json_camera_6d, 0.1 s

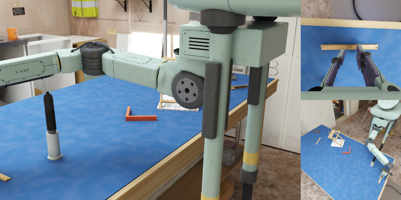R -500 173 1017, 1 95 32, -83 -17 53, 32. Base. Camera 529, -1 -95 -32
{"arm": {"position": [-0.500, 0.173, 1.017], "rotation": [-0.558, 0.269, -0.785, -0.830, -0.165, 0.533], "gripper": 0.032}, "base": [0.000, 0.000, 0.000]}

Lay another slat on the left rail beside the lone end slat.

{"arm": {"position": [-0.497, 0.182, 1.018], "rotation": [-0.551, 0.271, -0.790, -0.835, -0.163, 0.526], "gripper": 0.032}, "base": [0.000, 0.000, 0.000]}
